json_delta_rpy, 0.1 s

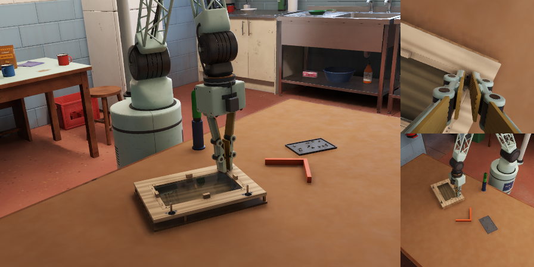R 126 -592 57, 1 -4 -100, 95 32 0, 11. Base. Camera -254 -1656 574, 26 90 -35, 95 -30 -5

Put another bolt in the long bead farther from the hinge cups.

{"arm": {"grip": 0.11}}
